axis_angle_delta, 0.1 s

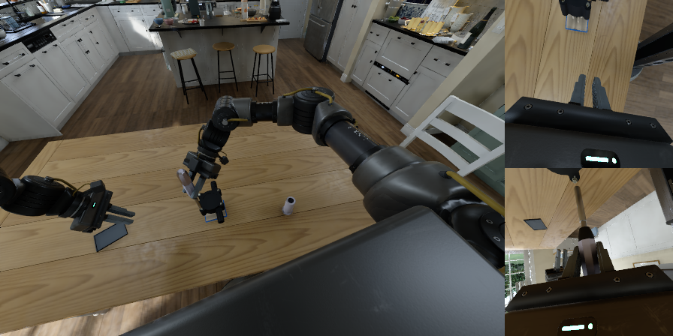R 457 66 1013, -46 62 -63, -80 -59 1, 28. L 457 272 969, -8 -49 -87, -99 15 0, 14. Base. Camera 122 -26 1491, 59 -22 -78, -35 -94 0

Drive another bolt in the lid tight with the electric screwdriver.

right position: 0.1 -0.1 -0.6; gripper: 0.0
left position: 0.0 0.0 0.0
